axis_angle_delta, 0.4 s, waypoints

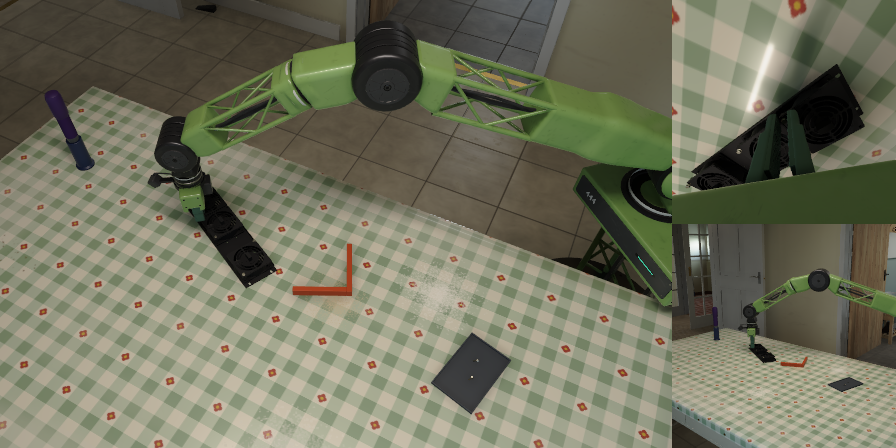R 1079 -330 24, 0 0 -100, -10 -100 0, 11. Base. Camera 1029 597 1084, -19 -60 -78, -95 30 0

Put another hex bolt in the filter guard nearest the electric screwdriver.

position: 0.1 0.0 0.9; rotation: 0.35 -0.61 0.71 0.1
